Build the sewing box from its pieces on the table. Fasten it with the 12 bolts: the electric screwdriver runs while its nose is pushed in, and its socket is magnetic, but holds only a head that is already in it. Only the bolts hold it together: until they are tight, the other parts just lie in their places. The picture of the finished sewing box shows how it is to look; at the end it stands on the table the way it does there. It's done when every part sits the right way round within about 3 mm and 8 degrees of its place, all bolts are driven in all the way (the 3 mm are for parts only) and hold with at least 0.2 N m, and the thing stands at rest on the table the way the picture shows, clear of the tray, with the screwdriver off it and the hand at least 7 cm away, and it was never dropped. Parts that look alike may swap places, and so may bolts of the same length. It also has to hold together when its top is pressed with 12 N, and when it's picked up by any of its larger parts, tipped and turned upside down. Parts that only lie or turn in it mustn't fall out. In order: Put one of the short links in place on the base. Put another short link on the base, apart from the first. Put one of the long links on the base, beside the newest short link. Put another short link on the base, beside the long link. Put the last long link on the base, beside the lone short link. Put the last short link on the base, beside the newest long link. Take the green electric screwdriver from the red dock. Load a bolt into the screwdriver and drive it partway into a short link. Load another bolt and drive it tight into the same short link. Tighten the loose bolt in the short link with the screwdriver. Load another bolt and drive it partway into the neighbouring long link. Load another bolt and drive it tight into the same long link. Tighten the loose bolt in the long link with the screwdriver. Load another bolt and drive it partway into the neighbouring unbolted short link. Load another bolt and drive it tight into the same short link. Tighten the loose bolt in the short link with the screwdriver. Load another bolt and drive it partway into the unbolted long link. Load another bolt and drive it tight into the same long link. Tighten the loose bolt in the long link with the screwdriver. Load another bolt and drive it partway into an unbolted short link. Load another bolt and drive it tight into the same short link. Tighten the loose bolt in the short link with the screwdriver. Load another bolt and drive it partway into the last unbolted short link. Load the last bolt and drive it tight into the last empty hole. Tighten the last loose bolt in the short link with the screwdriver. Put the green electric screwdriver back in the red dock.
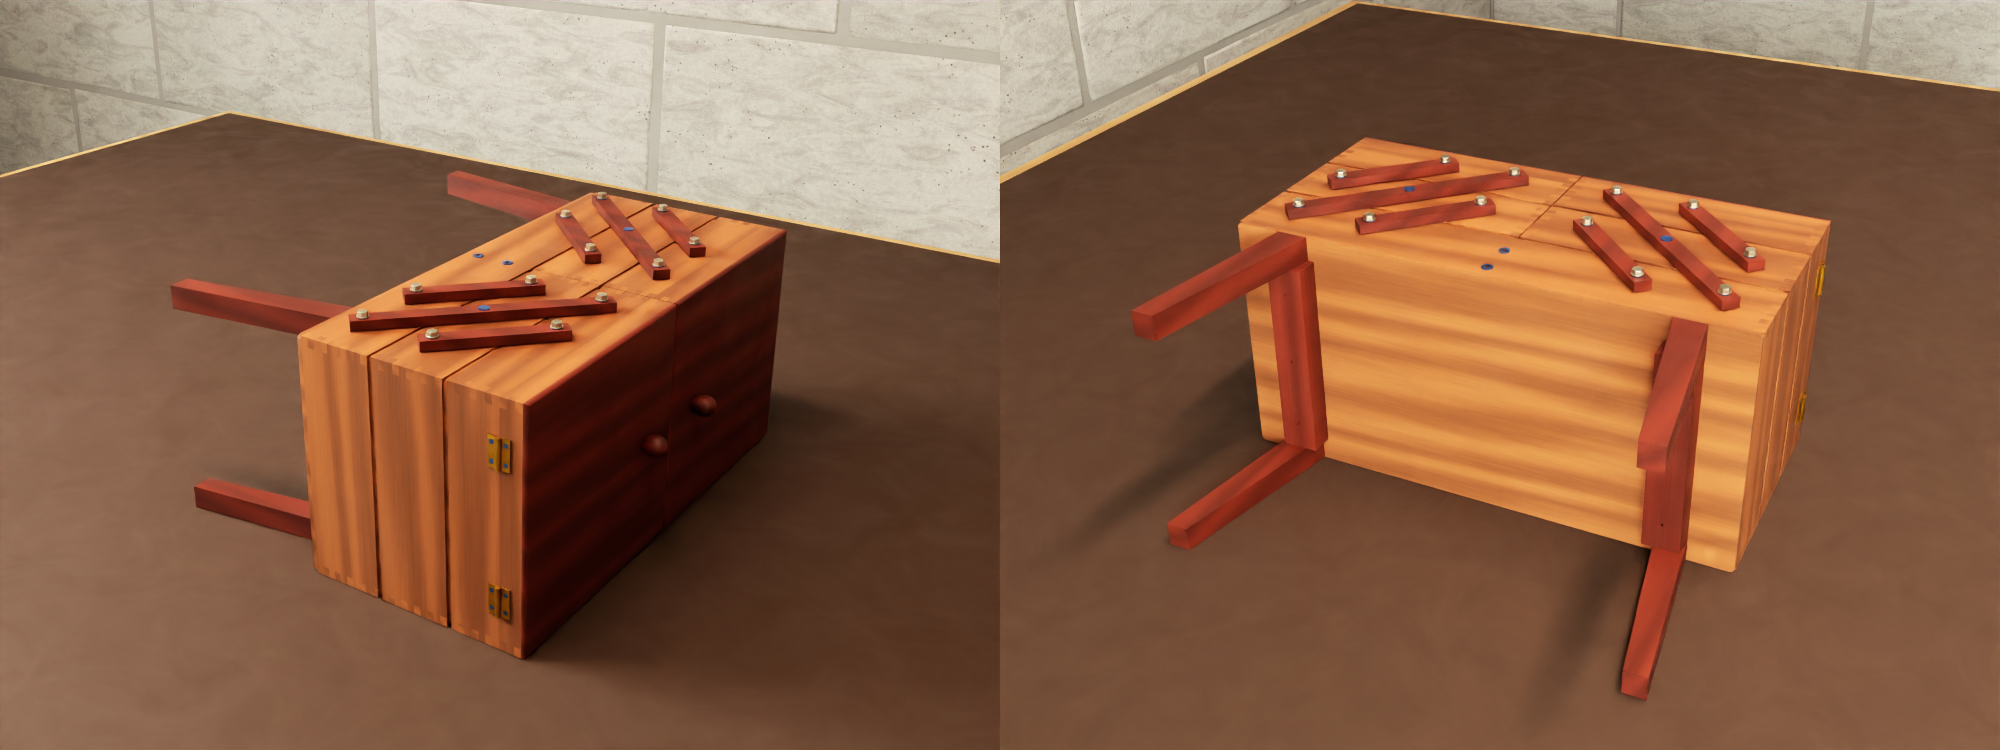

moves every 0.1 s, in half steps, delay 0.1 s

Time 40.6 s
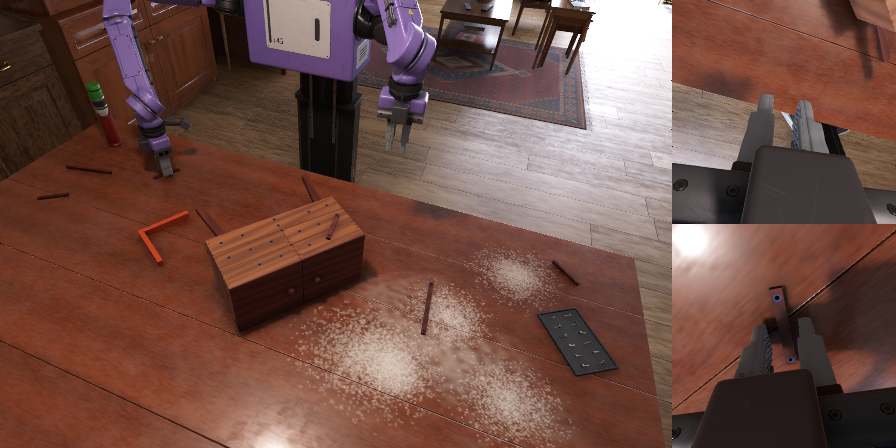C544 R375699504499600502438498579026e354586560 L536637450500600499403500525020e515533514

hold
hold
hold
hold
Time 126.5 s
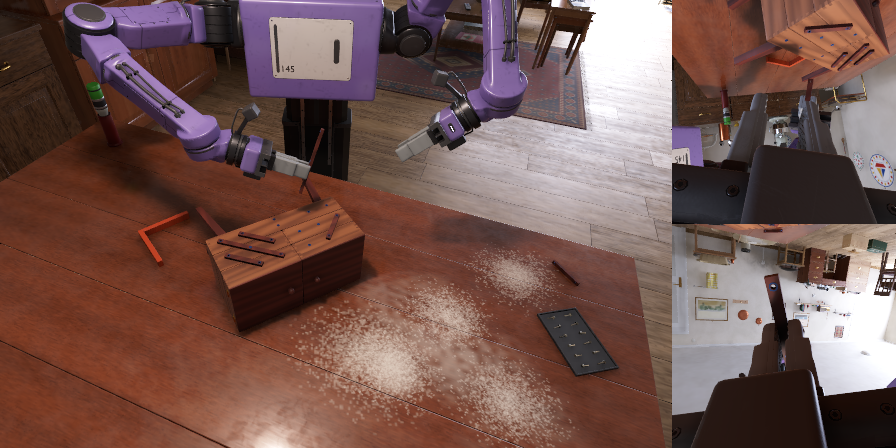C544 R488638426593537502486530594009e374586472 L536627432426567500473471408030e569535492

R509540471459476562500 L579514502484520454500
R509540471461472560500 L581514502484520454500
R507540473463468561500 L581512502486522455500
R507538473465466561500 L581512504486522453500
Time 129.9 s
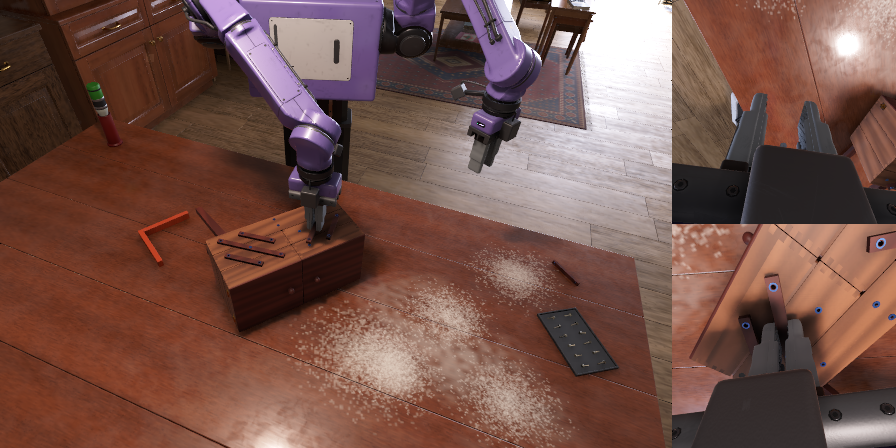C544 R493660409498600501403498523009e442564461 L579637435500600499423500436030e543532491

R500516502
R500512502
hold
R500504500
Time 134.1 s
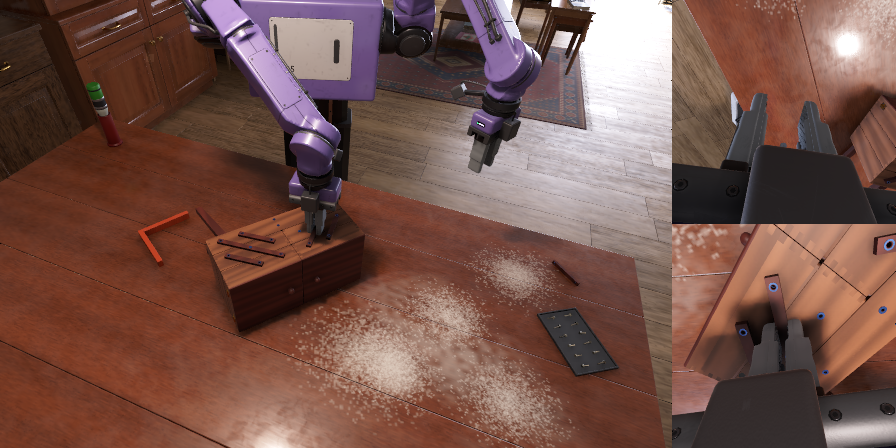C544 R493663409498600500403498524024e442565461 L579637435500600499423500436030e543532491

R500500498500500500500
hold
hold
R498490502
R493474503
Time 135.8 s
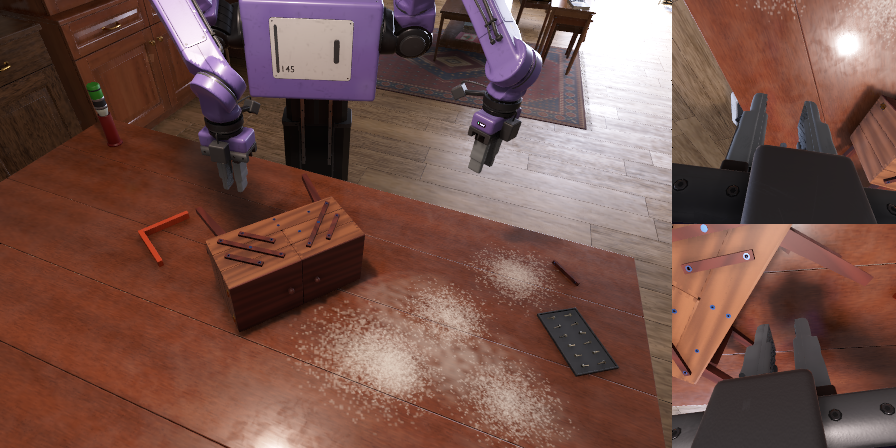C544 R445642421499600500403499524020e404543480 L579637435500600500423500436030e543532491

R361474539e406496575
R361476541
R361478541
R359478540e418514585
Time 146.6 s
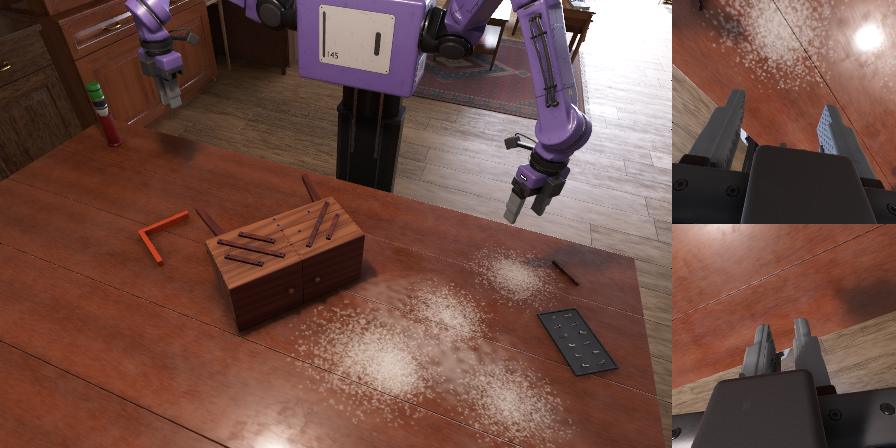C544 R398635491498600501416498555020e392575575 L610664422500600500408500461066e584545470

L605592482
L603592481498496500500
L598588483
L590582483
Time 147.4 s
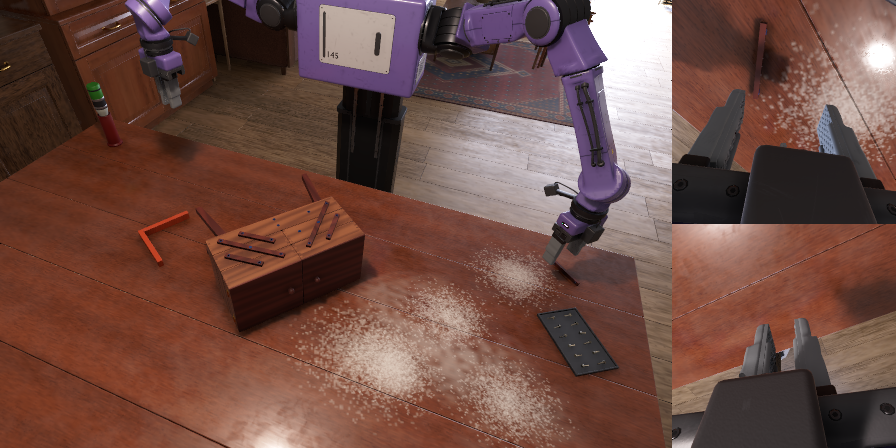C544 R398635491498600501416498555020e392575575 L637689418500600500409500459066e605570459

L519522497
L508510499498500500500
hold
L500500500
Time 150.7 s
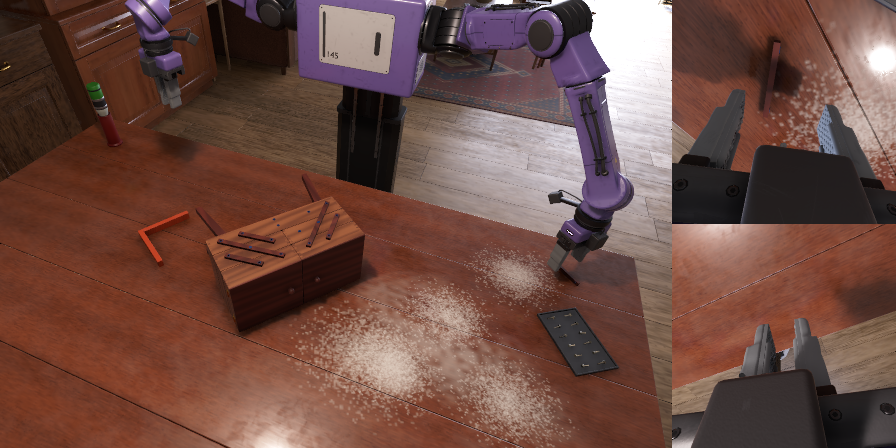C544 R398635491498600501416498555020e392575575 L640692417500600499409500459062e607573459

L516506503
L526512504
L533518506
L533526506
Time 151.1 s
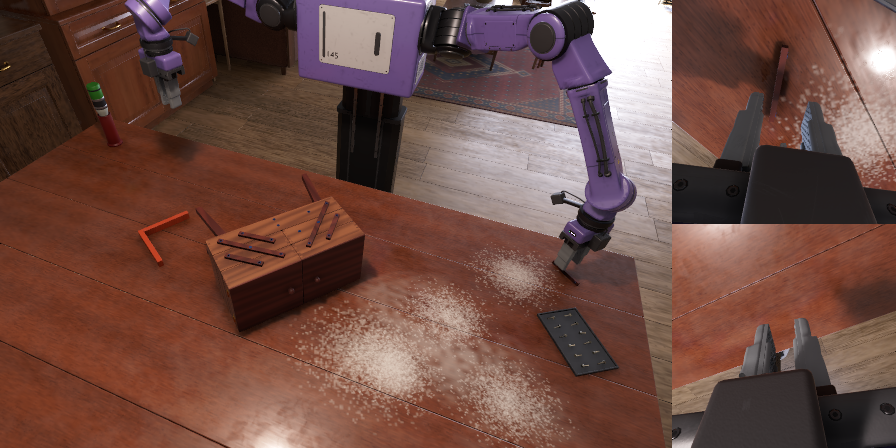C544 R398635491498600501416498555020e392575575 L642693418500600499409500459036e608574459

L530532505
L518532503
L508530501
L502524498
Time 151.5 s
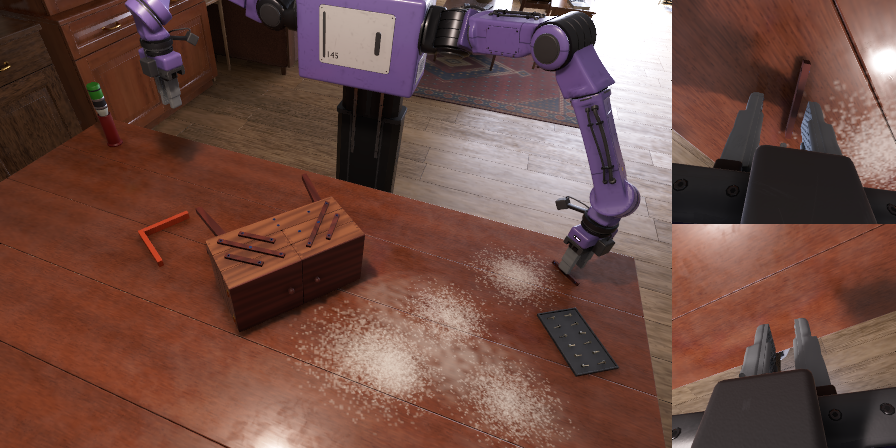C544 R398635491498600501416498555020e392575575 L647698419500600500409500459036e611579459

L502518500
L506508503
L509502506
L511498506
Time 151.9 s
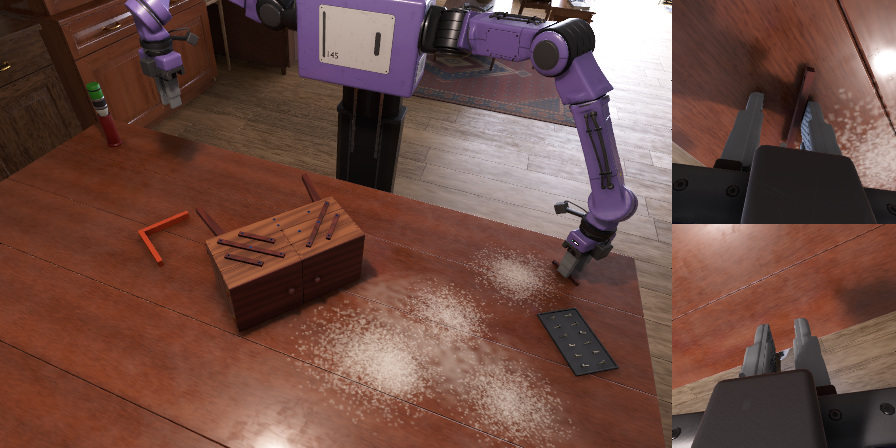C544 R398635491498600501416498555020e392575575 L647700419500600499409500459036e612581459

L511496504
L511496504
L510496504
L509496506
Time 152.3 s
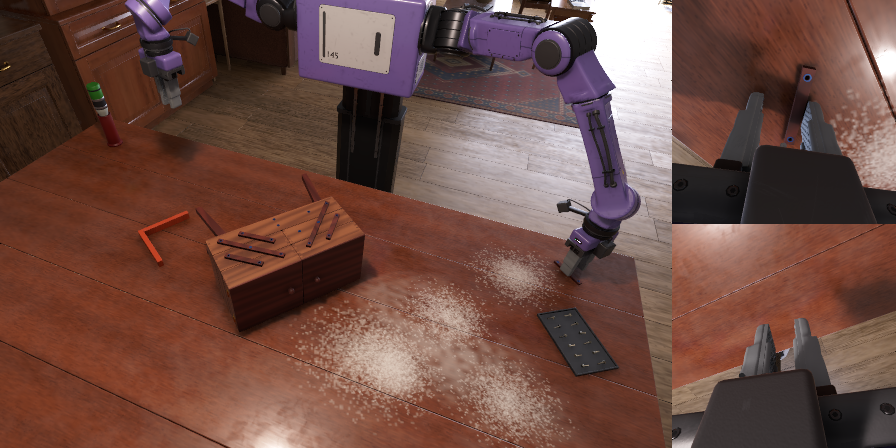C544 R398635491498600501416498555020e392575575 L649700419500600499409500459036e613581460

L508494503
L504492503
L494492497
L485492493
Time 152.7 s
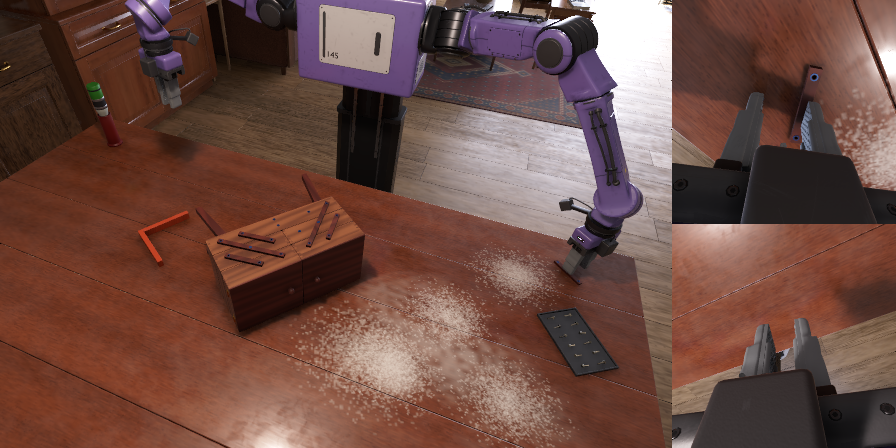C544 R398635491498600501416498555020e392575575 L650699420500600499409500459036e614581460

L477494490
L479496490
hold
hold
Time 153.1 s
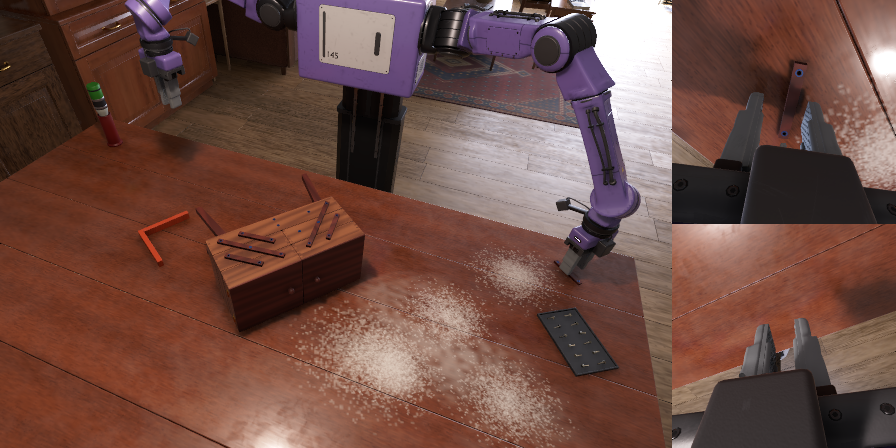C544 R398635491498600501416498555020e392575575 L647698418501600499409500459036e612579459

hold
hold
hold
L498500500
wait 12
L500502500500500500490
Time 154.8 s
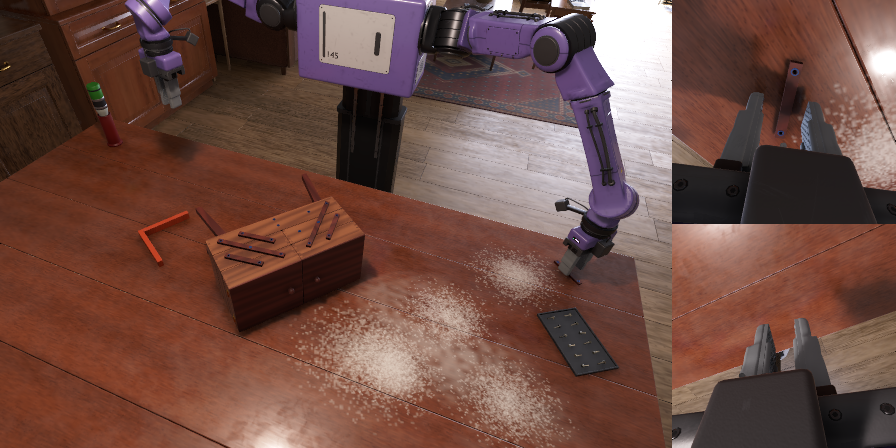C544 R398635491498600501416498555020e392575575 L646698418500600499409500459036e611579459

L496510499
L494518497
L494520497
L498516498
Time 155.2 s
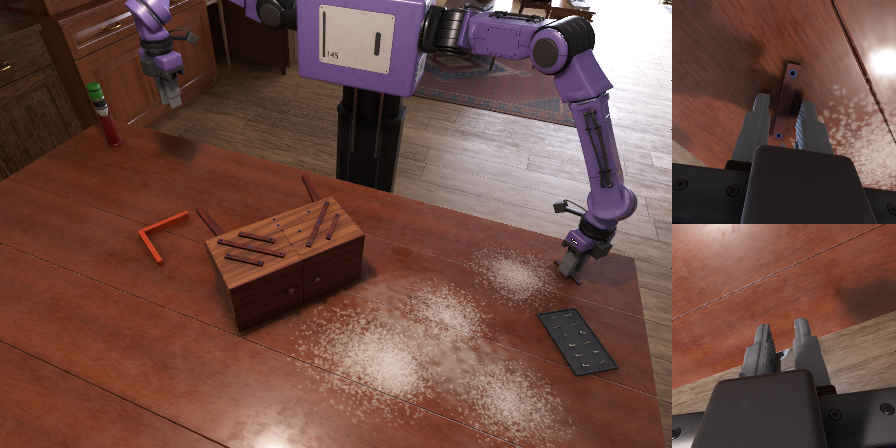C544 R398635491498600501416498555020e392575575 L646700418500600500409500459026e611581459

hold
hold
hold
L500500500500500500474
hold
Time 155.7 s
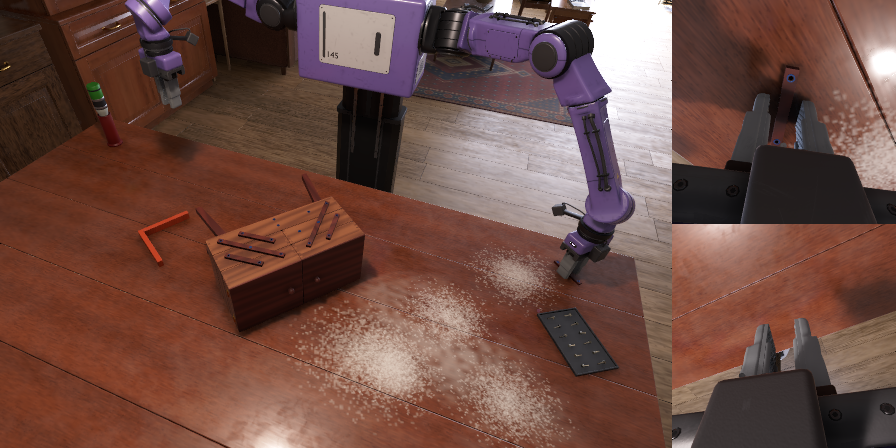C544 R398635491498600501416498555020e392575575 L646701418500600499409500459026e611582459

hold
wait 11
L498496502
L492482501500502500500
L480464500500504500500
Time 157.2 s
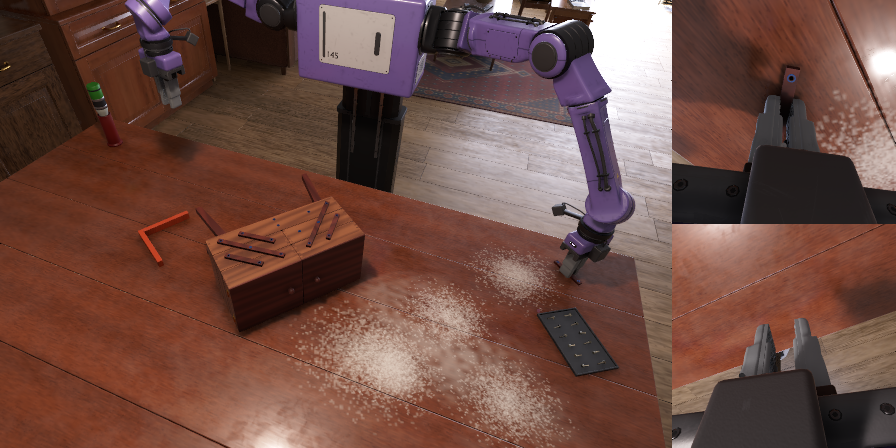C544 R398635491498600501416498555020e392575575 L646701418500600499409500459009e611581459

L455450500500506500500e465444500
L429442502500508500500
L404440503500512500500
L388438505500514500500
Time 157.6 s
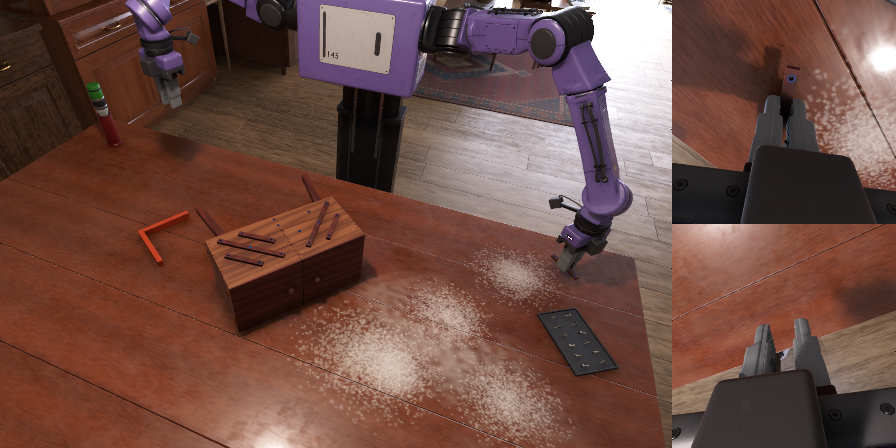C544 R398635491498600501416497555020e392575575 L640695418500600499408500461009e607575459

L379440505502516500500
L373444504502514500500
L371448504502514500500
L369450504502516500500
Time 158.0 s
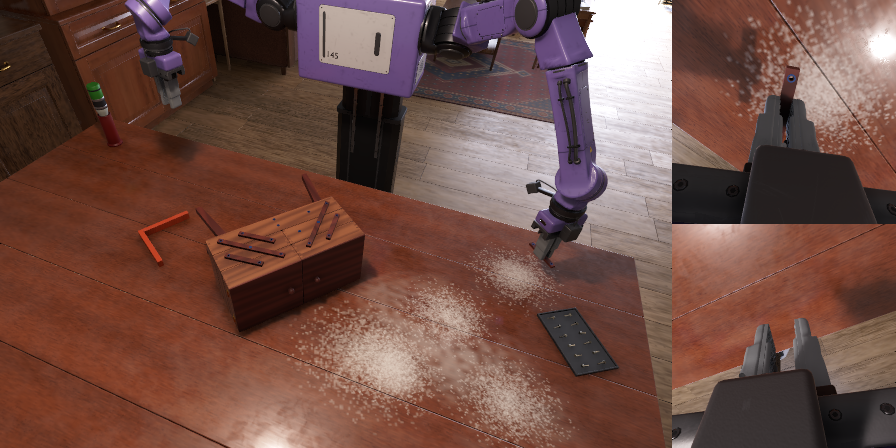C544 R398635491498600501416497555020e392575575 L620684418501600499405500469009e593560460

L369452504502516502500
L369452504502516502500
L369454504500516502500
L370454502500516500500
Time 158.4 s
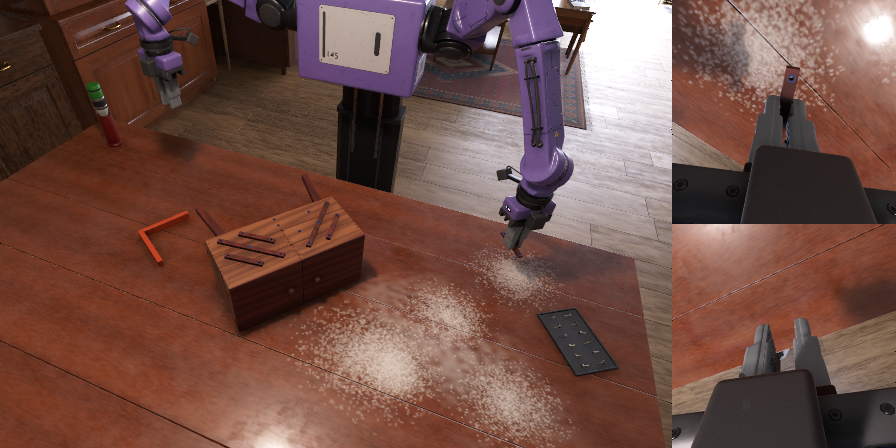C544 R398635491498600501416497555020e392575575 L601678418500600499403500476009e583554462

L368456501500516500500
L368458501502516500500
L365460503502516500500e419478533
L368460501502516500500
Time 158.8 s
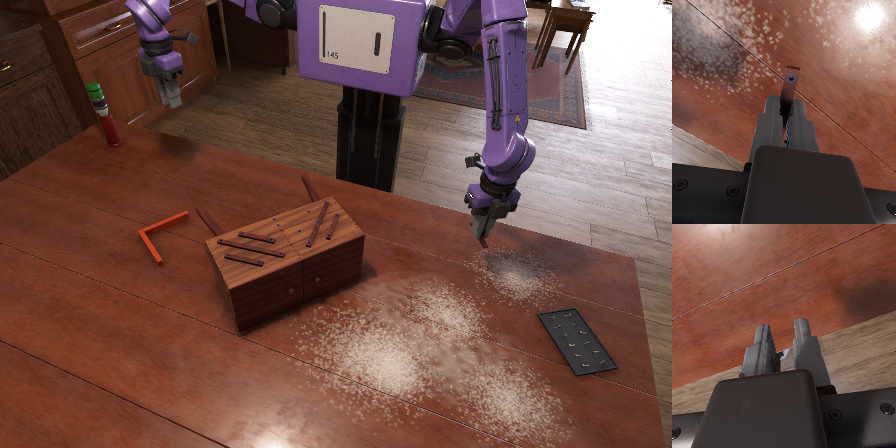C544 R398635491498600501416497555020e392575575 L578670418501600499401500486009e567547468

L366462501500516502500
L366464501500516502500
L365466503500516502500
L365468503500516500500
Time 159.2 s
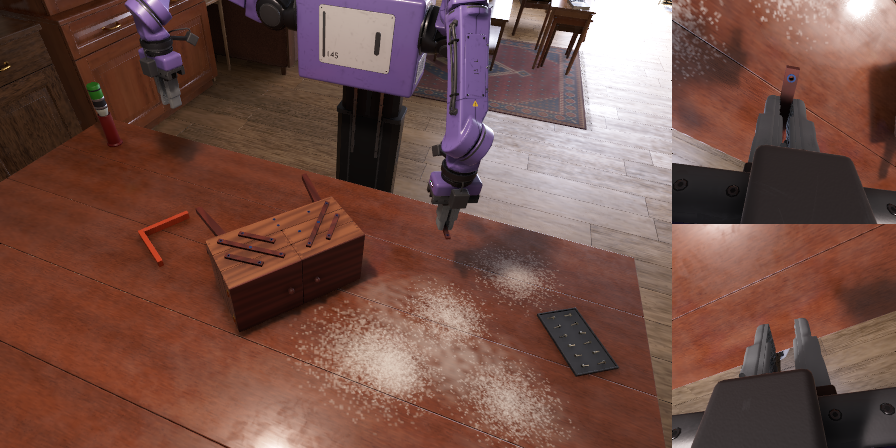C544 R398635491498600501416497555020e392575575 L557663418500600499400500495009e556545474

L365468503500516500500
L364468503500516500500
L365470505500518502500e458508519
L365472505502518502500e474510508
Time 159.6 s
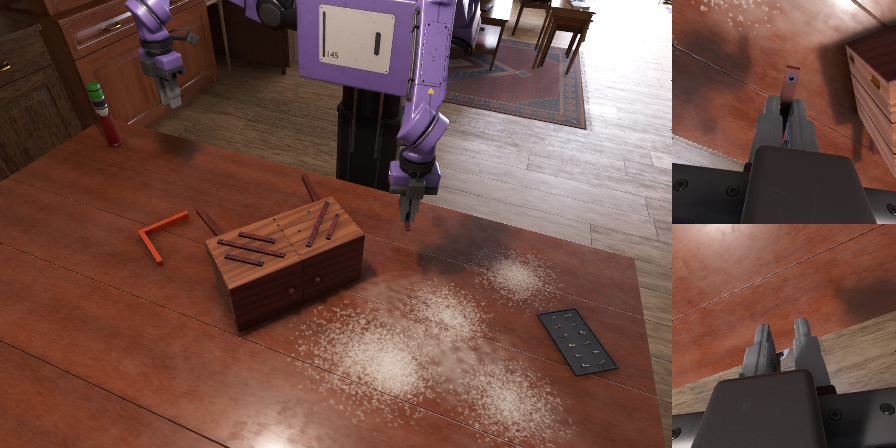C544 R398635491498600501416497555020e392575575 L538659418501600499400501503009e548545477

L365476505502518502500e482514497
L365478503500516500500e484522489
L364484503500516500500e481530480
L364490503500516500500e482538473
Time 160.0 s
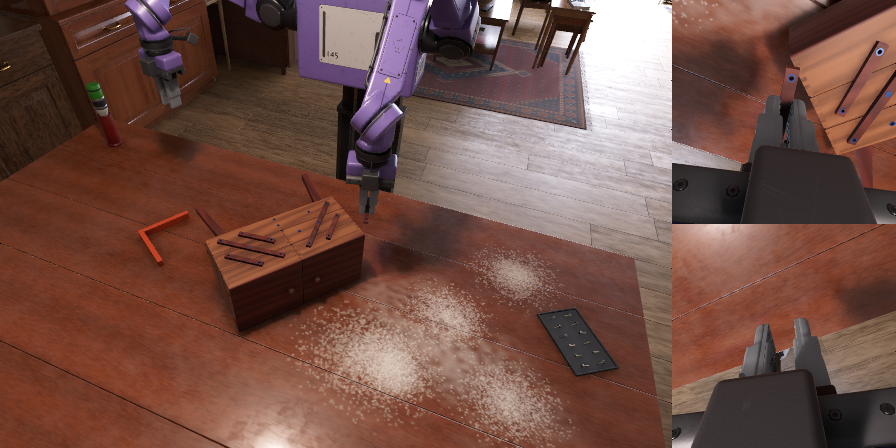C544 R398635491498600501416498555020e392575575 L517655419500600499401500512009e544548478

L370498502500516502500e479546468
L382508500500514502500e475552467
L403520499500512502500e477554470
L425530501500508502500e481552470
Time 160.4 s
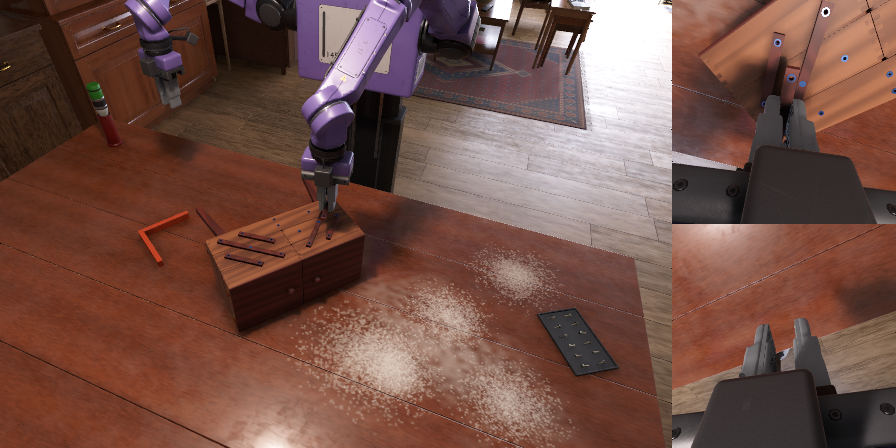C544 R398635491498600501416498555020e392575575 L494654419501600500402501522009e539557472

L453534502
L474530499e497530481
L490520500
hold
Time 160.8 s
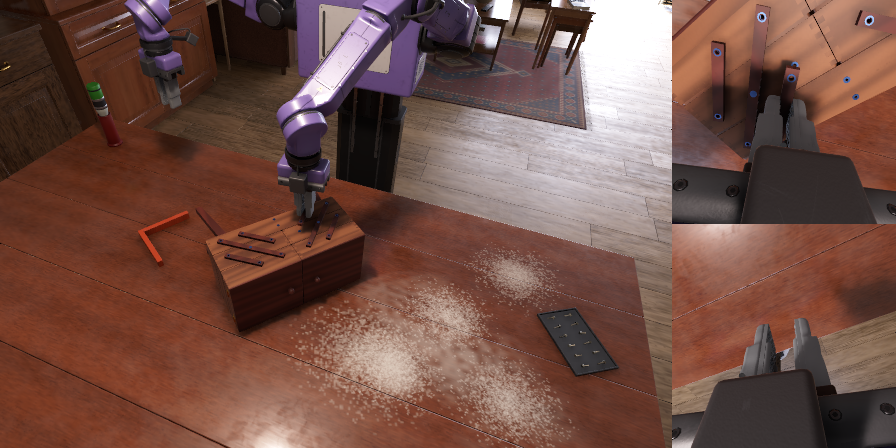C544 R398636491498600501416498555020e392575575 L486659419500600500403500524009e538562469

hold
L500502500500502500500
L500500500
hold
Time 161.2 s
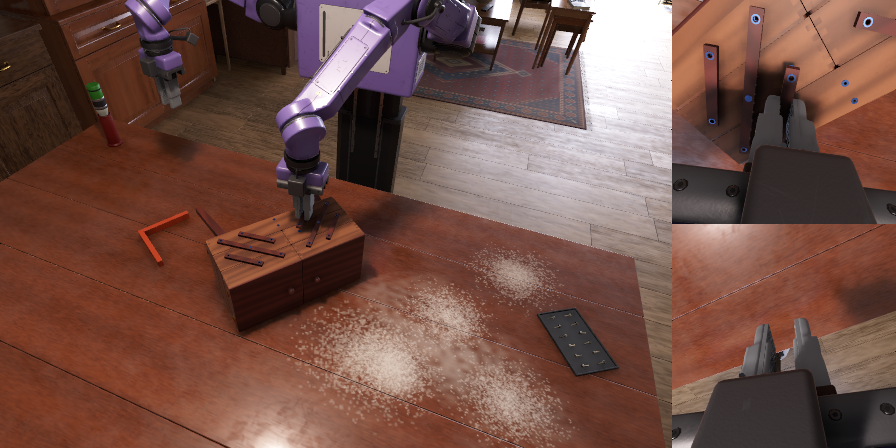C544 R398635491498600501416498555020e392575575 L486660418500600499403500525009e538563468

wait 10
L500502500
L500504500
L500510500
L500514500
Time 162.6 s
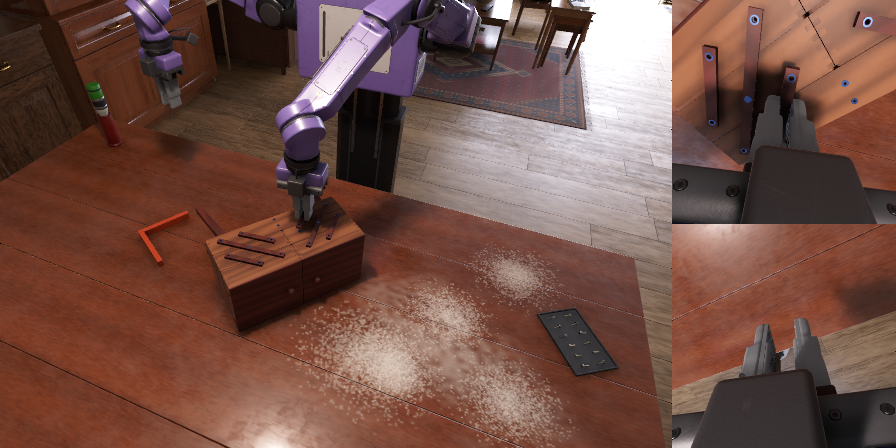C544 R398635491498600501416498555020e392575575 L486660418500600499403500525009e538563468

L500518500
L500516500
L500514500
L502510500
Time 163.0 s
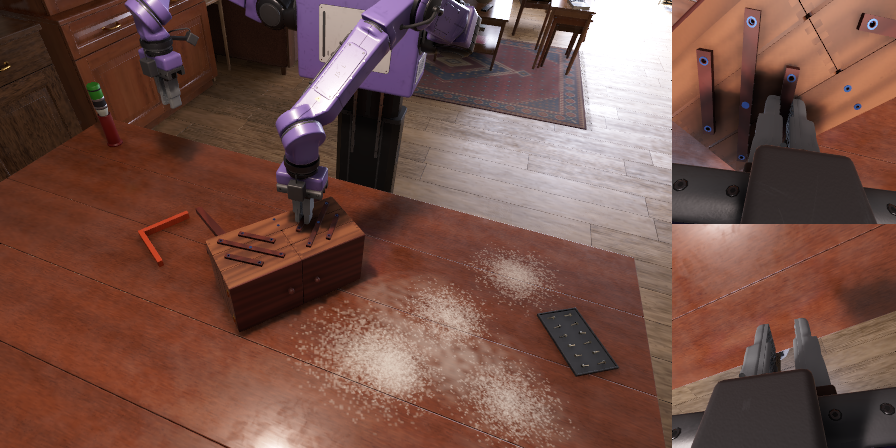C544 R398635491498600501416498555020e392575575 L485663418500600499403500525009e537565468

L502508502
hold
hold
hold
L500504500
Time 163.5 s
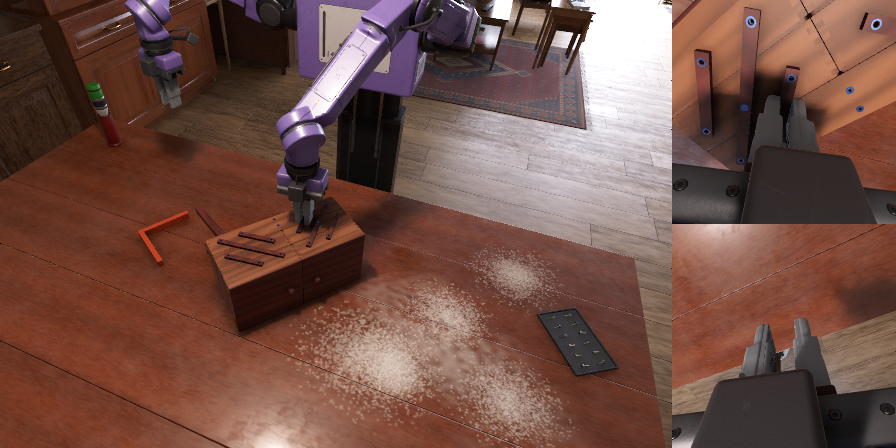C544 R398635491498600501416498555020e392575575 L486664419500600499403500525009e537565468

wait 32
R498500500 L500504500500500500514
R489496506e492534509 L500504500500500500511
R477492514
R461490526
R449492534500500500540
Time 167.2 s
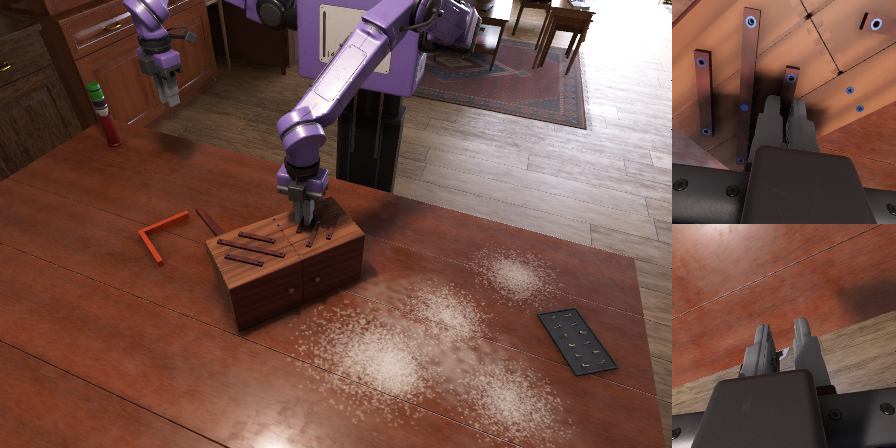C544 R396635493498600501416498555020e391578576 L486664419500600499403500525009e537565468

R438496542500500500540
R428498550500500500540e501614527 L500496500
R421500557502500500525 L504480501
R416500562e513568529 L512460500
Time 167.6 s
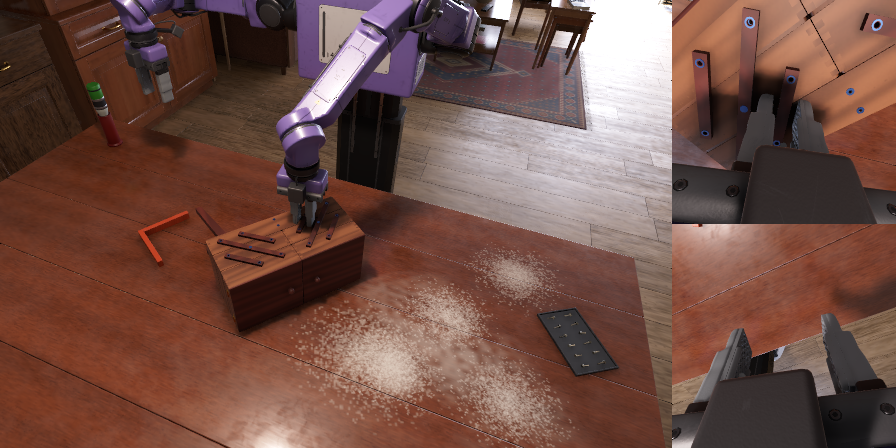C544 R385634500499600500416499555080e390601582 L486664419500600499403500525020e537565468

R414500562 L536446502
R414500562e513530529 L562440507
R412502562e511518528 L594444510
R412502564 L616446510
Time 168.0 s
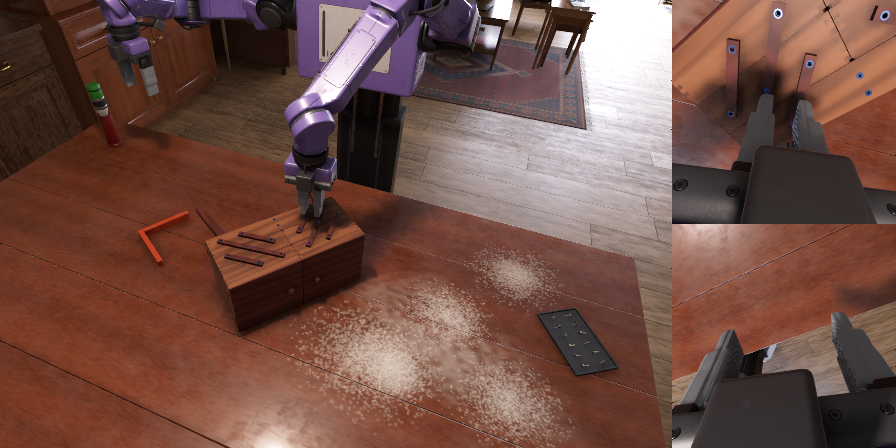C544 R371634509499600501416499555080e392608586 L493655419500600499403500525020e543556470

R412504562e510506522 L630450511
R412504562 L636454512
R412506560 L638458514
R412508562 L642462515
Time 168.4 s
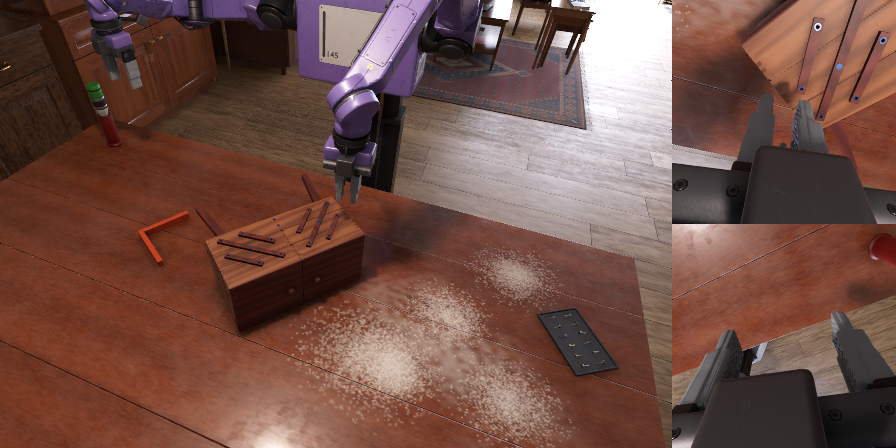C544 R357634519499600501416498555080e394609589 L514648421499600499403500525020e557544474

R412508560 L640464514
R412506560e499496504 L642468513e599462536
R414508560 L642470513
R414508560 L642472513
